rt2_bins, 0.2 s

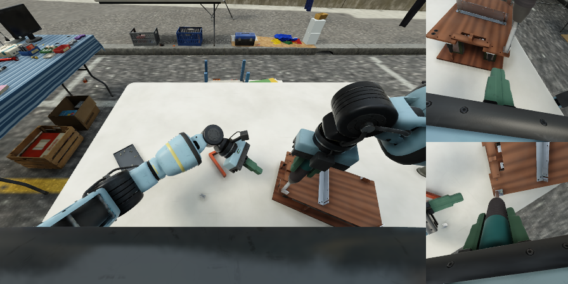R 355 -244 236, 1 -1 -100, -41 -91 1, 32. L 414 -161 119, -37 -80 -47, -91 41 0, 0. Base. Camera 156 0 609, 62 0 -78, 0 -100 0

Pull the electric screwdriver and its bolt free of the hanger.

0 128 128 128 128 128 128 254 119 99 128 128 128 128 255 128 128 128
